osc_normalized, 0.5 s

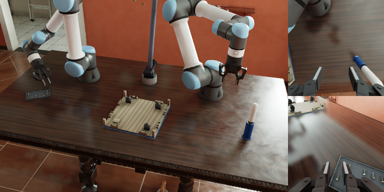R 293 -610 77, 47 63 -62, 80 -60 0, 26. L 329 504 276, 0 -1 -100, 9 100 -1, 56. Camera 1724 401 1075, -80 -20 -56, -25 97 1

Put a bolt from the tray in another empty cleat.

[0.001, -0.167, -0.137, 0.117, -0.124, -0.479, 0.38, 0.000, 0.000, 0.000, 0.000, 0.000, 0.000, -0.30]
